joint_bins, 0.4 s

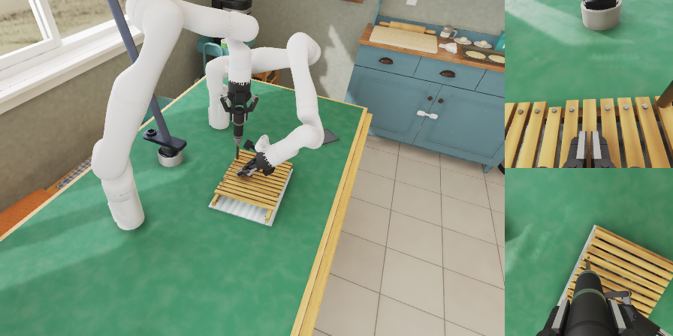R joints 39 26 -35 85 16 73 44, 278 73 266, 0 0 -100, 87 49 0, 36. L joints 11 65 -39 78 1 77 137, 334 -2 71, -70 -12 -70, -8 99 -10, 4. Camera 678 -801 889, -26 69 -67, 92 40 5

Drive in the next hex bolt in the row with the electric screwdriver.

137 129 137 125 125 128 93 77 128 128 128 128 128 128 128 21
